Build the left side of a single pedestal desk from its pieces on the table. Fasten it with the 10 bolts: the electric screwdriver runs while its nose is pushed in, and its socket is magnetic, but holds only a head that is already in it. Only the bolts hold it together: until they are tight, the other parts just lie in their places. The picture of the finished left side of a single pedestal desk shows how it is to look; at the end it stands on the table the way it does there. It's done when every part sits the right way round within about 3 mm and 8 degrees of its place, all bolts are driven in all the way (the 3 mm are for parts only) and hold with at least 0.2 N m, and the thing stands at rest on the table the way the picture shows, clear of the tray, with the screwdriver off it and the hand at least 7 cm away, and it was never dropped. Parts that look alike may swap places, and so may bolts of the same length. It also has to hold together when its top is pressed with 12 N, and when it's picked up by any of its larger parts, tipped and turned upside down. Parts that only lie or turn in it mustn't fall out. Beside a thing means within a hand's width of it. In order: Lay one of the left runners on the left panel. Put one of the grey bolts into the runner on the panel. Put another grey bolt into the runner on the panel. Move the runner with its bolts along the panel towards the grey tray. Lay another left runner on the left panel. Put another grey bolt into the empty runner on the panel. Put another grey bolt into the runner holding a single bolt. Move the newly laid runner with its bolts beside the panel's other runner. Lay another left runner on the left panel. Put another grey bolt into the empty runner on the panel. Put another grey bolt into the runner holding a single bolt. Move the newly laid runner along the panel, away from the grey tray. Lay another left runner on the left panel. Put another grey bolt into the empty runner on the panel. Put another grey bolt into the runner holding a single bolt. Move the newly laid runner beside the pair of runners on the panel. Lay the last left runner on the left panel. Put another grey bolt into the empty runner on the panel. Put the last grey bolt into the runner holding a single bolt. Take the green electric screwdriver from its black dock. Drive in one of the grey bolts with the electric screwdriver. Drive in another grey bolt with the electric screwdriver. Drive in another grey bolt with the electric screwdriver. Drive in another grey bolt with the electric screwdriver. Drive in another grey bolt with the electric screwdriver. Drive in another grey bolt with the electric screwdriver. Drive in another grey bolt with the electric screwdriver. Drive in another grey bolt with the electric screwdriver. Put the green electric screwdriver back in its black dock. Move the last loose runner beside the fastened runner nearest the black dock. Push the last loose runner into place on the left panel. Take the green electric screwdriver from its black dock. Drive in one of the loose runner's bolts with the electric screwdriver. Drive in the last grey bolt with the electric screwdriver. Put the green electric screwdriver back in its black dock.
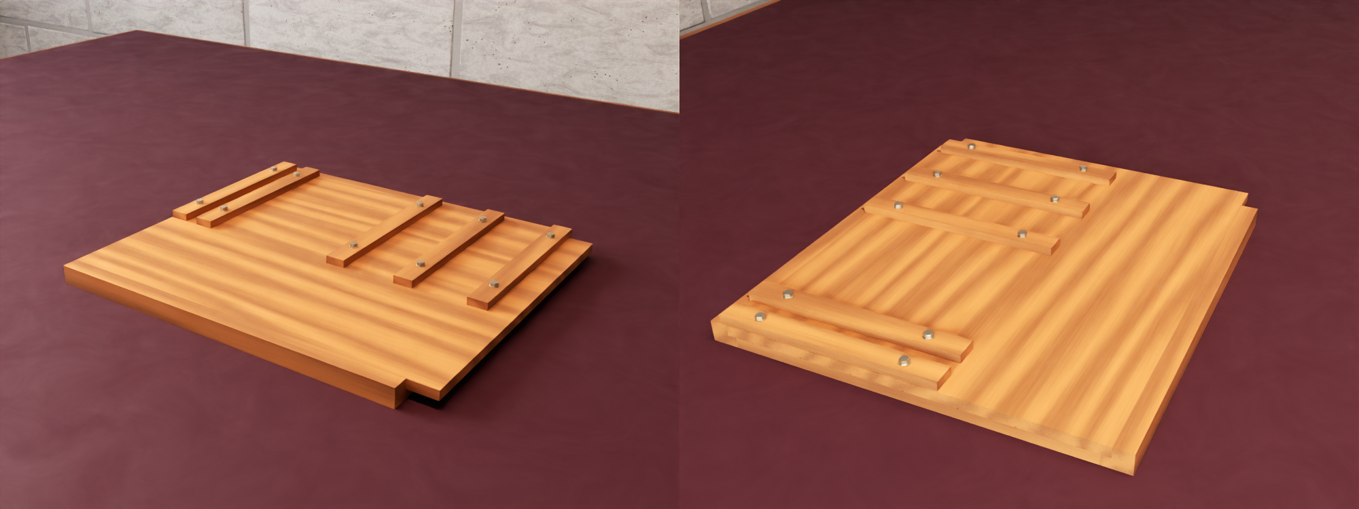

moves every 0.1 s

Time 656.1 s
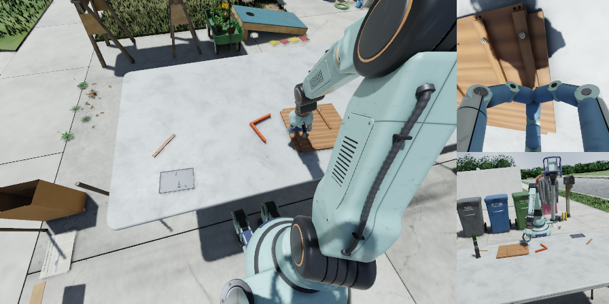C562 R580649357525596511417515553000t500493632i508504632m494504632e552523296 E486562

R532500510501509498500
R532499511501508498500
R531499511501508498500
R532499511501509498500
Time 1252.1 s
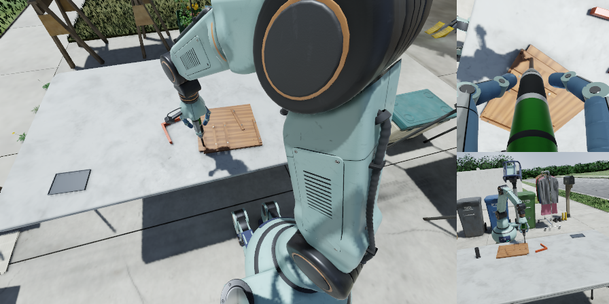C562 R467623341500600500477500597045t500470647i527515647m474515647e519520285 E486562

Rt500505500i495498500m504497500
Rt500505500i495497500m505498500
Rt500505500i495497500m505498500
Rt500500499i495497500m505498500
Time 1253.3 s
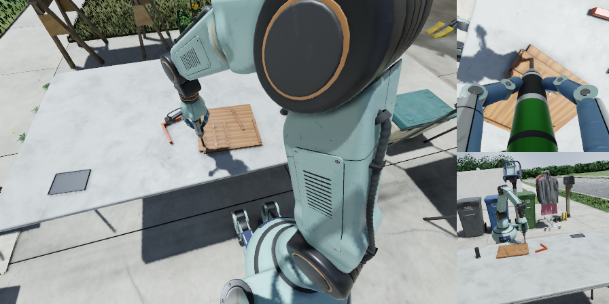C562 R467623340500600499477501597028t500477646i518511646m482511646e519520285 E486562

hold
hold
hold
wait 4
R500513500
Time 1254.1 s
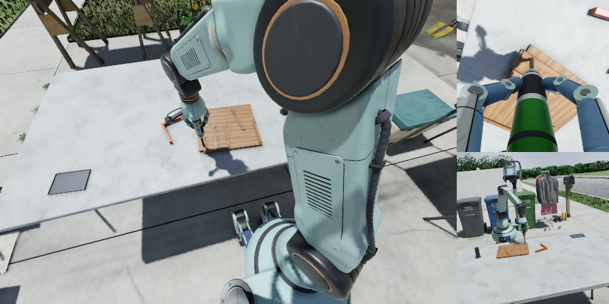C562 R467623341500600499477501597028t500477646i518511646m482511646e519520285 E486562

R500509501
R500504502499500500500
R501500504497500500500
R503499510494500501500
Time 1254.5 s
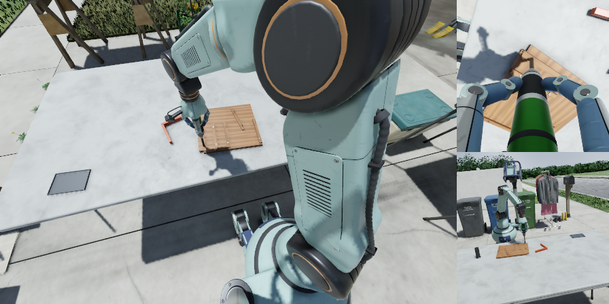C562 R467623341500600497477503597028t500477646i518511646m482511646e519521285 E486562

R504501515490500503500
R505501518488500504500
R506503519487500504500
R506504518488500504500
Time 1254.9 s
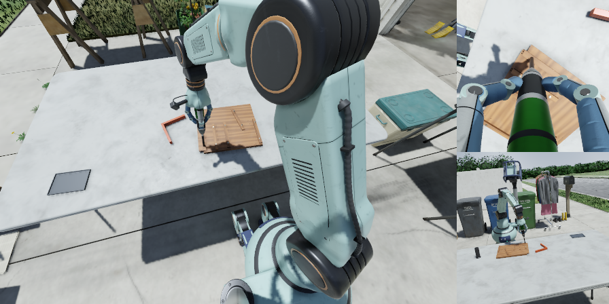C562 R469623347495598479477519595028t500477646i518510646m482511646e518528294 E486562

R506504517488500504500
R505505517488500504500
R504504515490500503500
R503499509494500502500
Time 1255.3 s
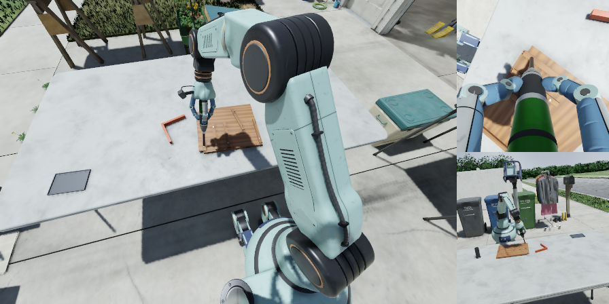C562 R471625354490592462475534591028t500477646i518511646m482512646e517538305 E486562

R501494504m533479474
R497489505504500499500
R494487509511500497500
R490486514518500495500
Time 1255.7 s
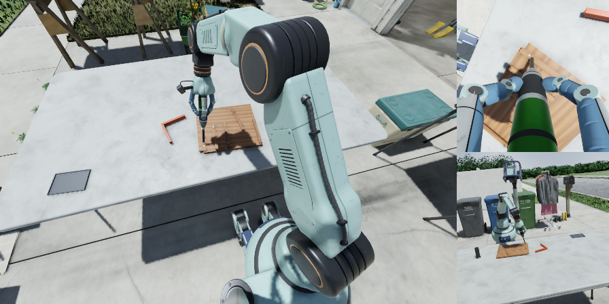C562 R470621357491594467476530592028t500477646i518511646m482512646e517537304 E486562

R486484517523501493500
R487485515521501494500
R490488513517500496500
R495492508510500497500
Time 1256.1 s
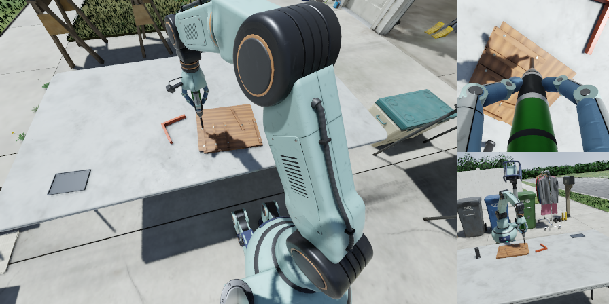C562 R465616365499600497477503597027t500477646i518511646m482512646e515532298 E486562

R498497502
R499499500501500500500
hold
hold
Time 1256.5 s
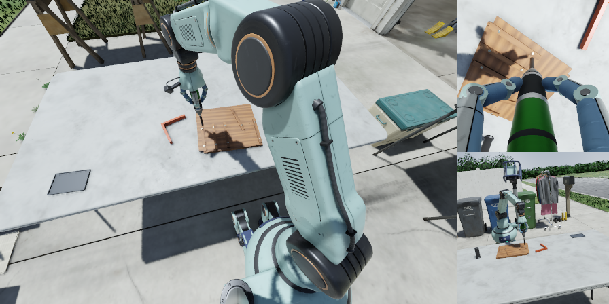C562 R464615365500600500477500597027t500477646i518511646m482512646e514531297 E486562

hold
hold
hold
Ri465481473
hold
hold
hold
Rt500529484
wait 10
Rm532478474
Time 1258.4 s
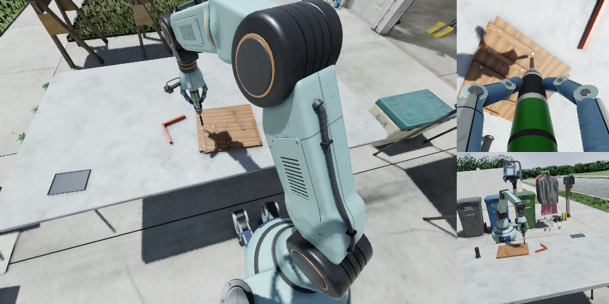C562 R464615365500600500477500597027t500477646i518511646m482512646e514531297 E486562

hold
hold
Rm533479474
hold
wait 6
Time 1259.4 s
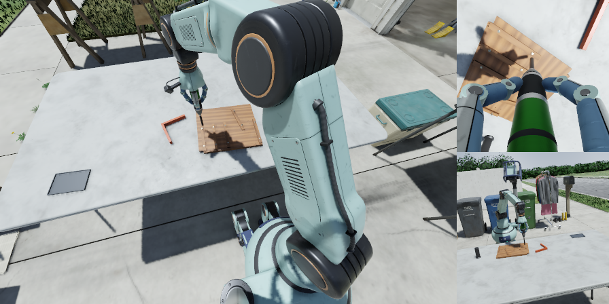C562 R464615365500600500477500597027t500477646i518511646m482511646e514531297 E486562

R499501499
R498505498
R497508498
R497508498
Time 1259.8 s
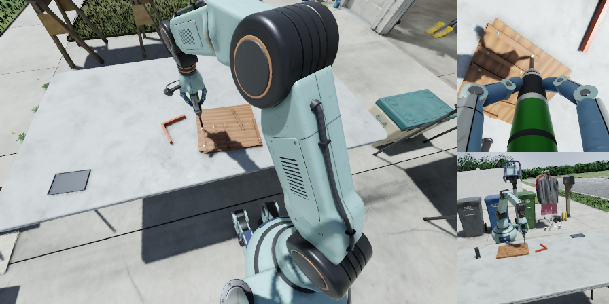C562 R463618365500600500477500597027t500477646i518511646m482511646e514532297 E486562

R498507498
R499505499
R500503500i466480474
R500503500
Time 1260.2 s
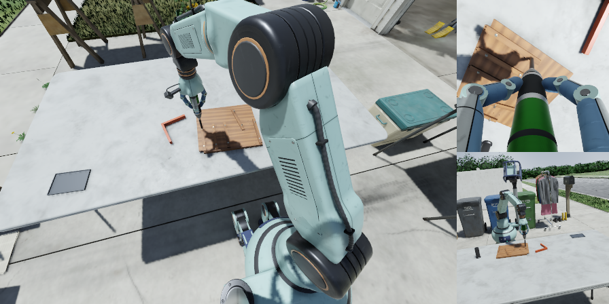C562 R463620364500600500477500597027t500477646i518511646m482511646e513532297 E486562

R500503500
R500505500i466480473
R500506500
R501506500
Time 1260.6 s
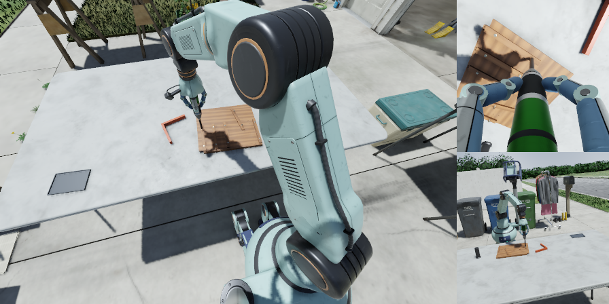C562 R463621365500600500477500597027t500477646i518511646m482512646e513533298 E486562

R501506500
R501506500
R500507500
R500508500
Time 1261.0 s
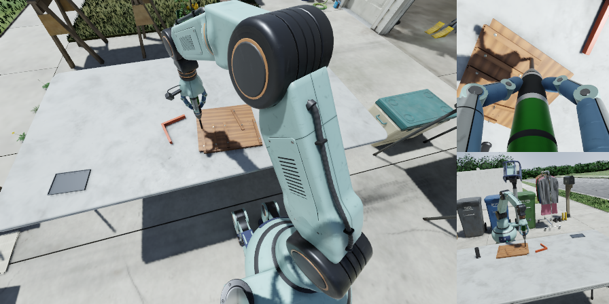C562 R463622365500600501477499597027t500477646i518511646m482512646e513533298 E486562

hold
R500509500
R500508500
hold
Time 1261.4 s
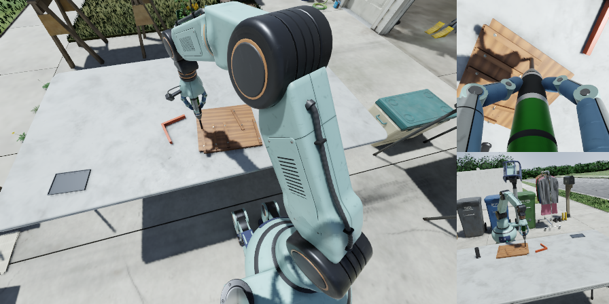C562 R463622365500600501477499597027t500477646i518511646m482512646e513533298 E486562

R500509500
R500510500
Rm533480474
R500511500
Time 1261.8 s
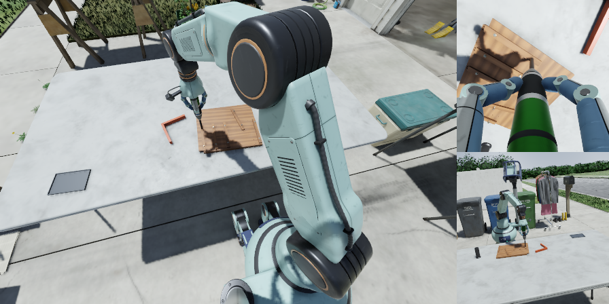C562 R463623365500600501477499597027t500477646i518511646m482512646e513533298 E486562

hold
R500512500
R500513501
hold
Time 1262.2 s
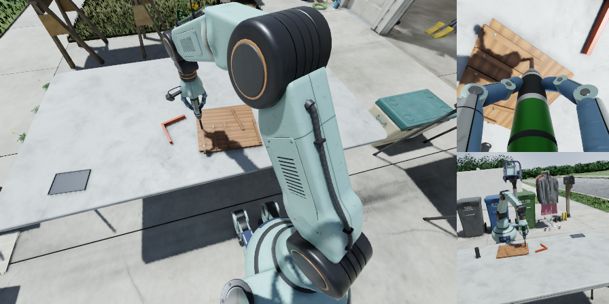C562 R463623365500600501477499597027t500477646i518510646m482512646e513533299 E486562

R500514500
R500515500
hold
R500516500
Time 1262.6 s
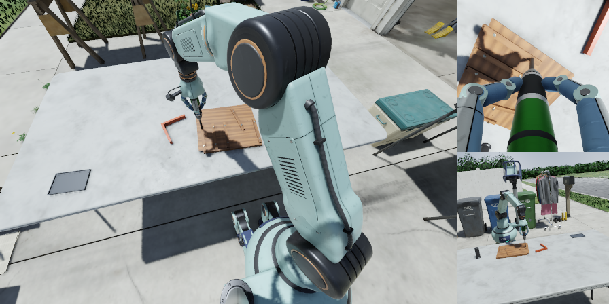C562 R463623365500600501477499597027t500477646i518510646m482512646e512533299 E486562

hold
R500517500
hold
hold
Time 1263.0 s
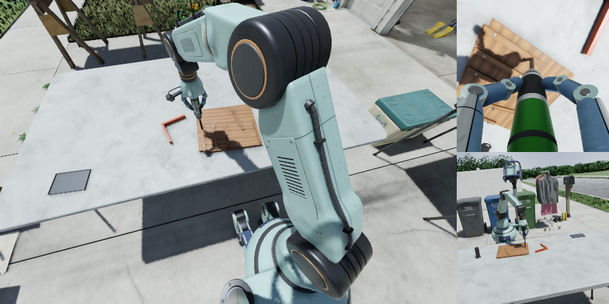C562 R463623365499600501477499597027t500477646i518510646m482512646e512533299 E486562

hold
hold
hold
hold
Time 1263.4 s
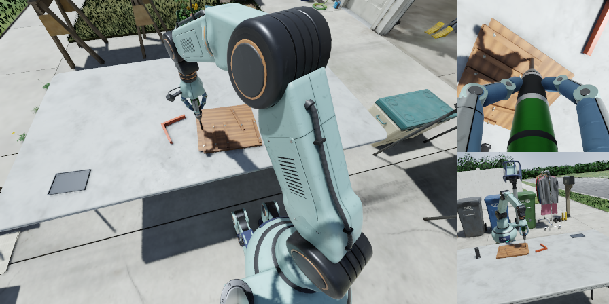C562 R463623365499600501477499597027t500477646i518510646m482512646e512533299 E486562

hold
hold
hold
hold
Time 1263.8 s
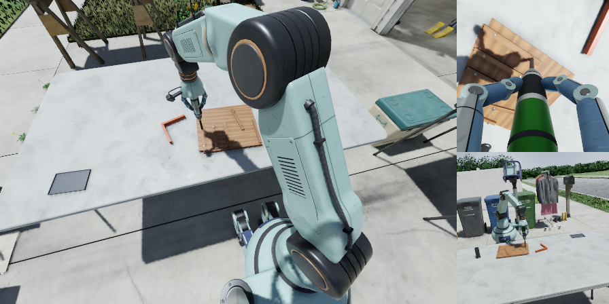C562 R463623365500600501477499597027t500477646i520508646m485514646e512533299 E486562

hold
Rm529477475
hold
hold
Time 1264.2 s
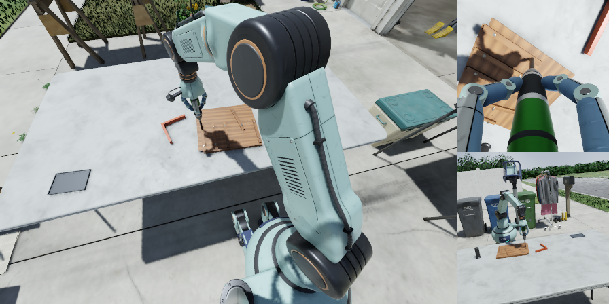C562 R463623365500600501477499597027t500477646i519509646m484513646e512533299 E486562

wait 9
R499514500
R499510500
R500506501499500500500
R501501502499500501500
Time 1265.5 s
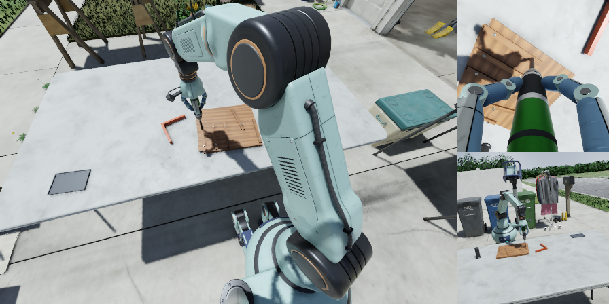C562 R463623365500600500477500597027t500477646i519509646m484513646e513533298 E486562

R504498505497500504500
R509498509494500507500
R512501512492500509500
R513502513491500510500
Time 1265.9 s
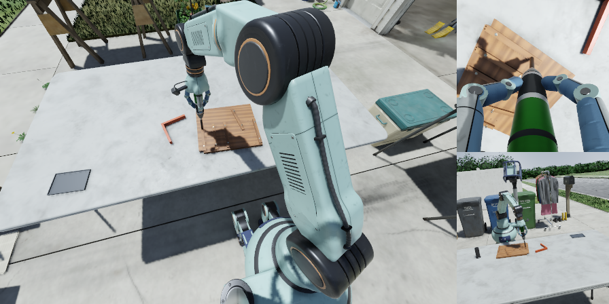C562 R467622368491599492477506597027t500477646i519509646m483513646e516535302 E486562

R513503513491500510500
R514504513491500510500
R514504513492500510500
R512505512492500509500
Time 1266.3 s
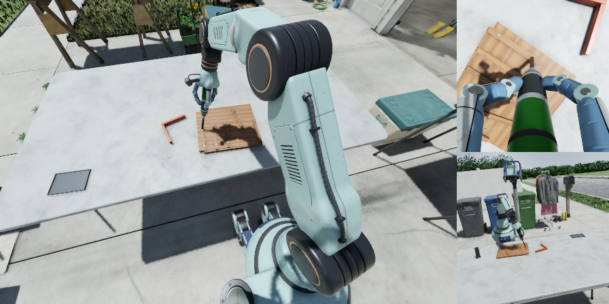C562 R472624373477595479475516596027t500477646i519509646m483513646e521541309 E486562

R509502509494500507500
R506497505497500504500
R503492500500500500500
R503488495505500495500
